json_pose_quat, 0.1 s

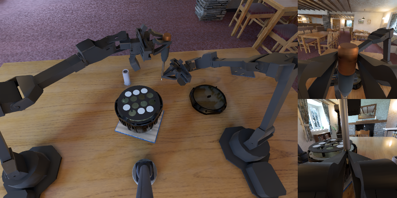R 371 -126 199, -33 94 -5, 94 33 -1, 2. L 367 -121 381, 13 -99 -7, -99 -13 -1, 31. Head -6 54. Camera -87 -8 659, 59 -6 -81, -10 -99 0
{"right": {"position": [0.371, -0.126, 0.199], "rotation": [0.564, -0.422, -0.589, -0.397], "gripper": 0.002}, "left": {"position": [0.367, -0.121, 0.381], "rotation": [0.448, 0.547, -0.484, 0.515], "gripper": 0.031}, "head": [-0.104, 0.942]}

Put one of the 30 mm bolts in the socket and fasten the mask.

{"right": {"rotation": [0.562, -0.419, -0.591, -0.399], "gripper": 0.000}, "left": {"rotation": [0.449, 0.547, -0.484, 0.515], "gripper": 0.026}}
